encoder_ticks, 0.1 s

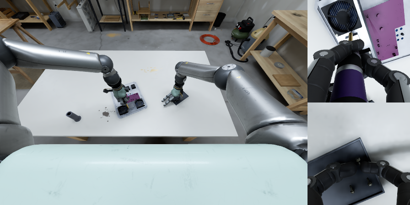R joints 75 14 -114 50 -69 13 22, 557 -179 4, -22 1 -98, -28 96 7, 3, tips 0 -12 128, 23 103 129, 0 9 130, -23 103 129. L joints 100 37 -125 108 -56 -4 -23, 501 201 135, 7 -4 -100, 100 -1 7, 24, tips 0 9 144, 23 -2 147, 0 -33 146, -23 10 140. Torso joints 798. Base. Head 0 60. Camera 122 1 748, 50 0 -87, 0 -100 0
2897,2208,755,2619,1268,2200,2304,3,0,-12,128,23,103,129,0,9,130,-23,103,129,3189,2474,622,3275,1406,2005,1786,24,0,9,144,23,-2,147,0,-33,146,-23,10,140,798,0,0,2048,2047,2732

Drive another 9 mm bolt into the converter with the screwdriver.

2895,2206,754,2617,1269,2200,2304,0,0,-8,129,23,103,129,0,5,131,-23,103,129,3192,2480,622,3279,1405,2005,1785,9,0,-10,134,23,-1,146,0,-6,138,-23,11,140,798,0,0,2048,2047,2732
